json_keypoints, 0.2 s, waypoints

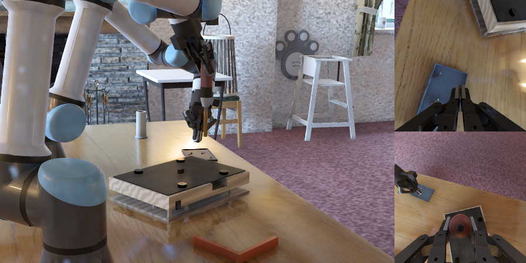R 483 86 341, 45 11 -88, 27 -96 2, 33. L 563 365 80, -24 -41 -88, -93 -15 33, 2. Camera -56 -1439 525, 32 92 -22, 95 -32 2
{"right": {"points": [428.3, 72.4, 447.5, 475.7, 110.9, 340.9, 489.6, 60.3, 341.7]}, "left": {"points": [592.2, 414.8, 185.4, 552.6, 363.7, 83.7, 573.1, 366.9, 76.5]}}

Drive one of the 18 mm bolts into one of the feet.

{"right": {"points": [441.5, 116.4, 448.6, 490.6, 151.2, 342.6, 502.1, 110.0, 343.0]}, "left": {"points": [594.5, 414.2, 183.2, 552.6, 356.2, 86.2, 571.2, 361.8, 77.2]}}
